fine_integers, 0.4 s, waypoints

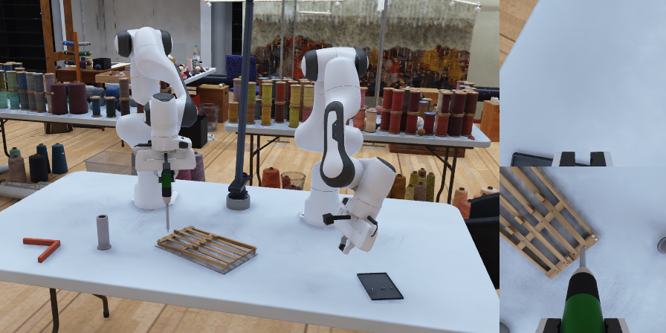R 412 -155 243, 1 1 -100, 39 -92 0, 32. L 534 454 118, 20 -36 -91, -89 -45 -2, 12. Camera 1976 464 808, -93 -20 -30, -21 98 2
41160,-15455,24263,-30751,-6252,-156,3245,53410,45441,11816,24562,-15157,5411,1158

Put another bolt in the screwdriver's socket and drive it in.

41051,-15774,23179,-30765,-6258,-87,35,54105,53261,9451,26078,-16444,1731,1158
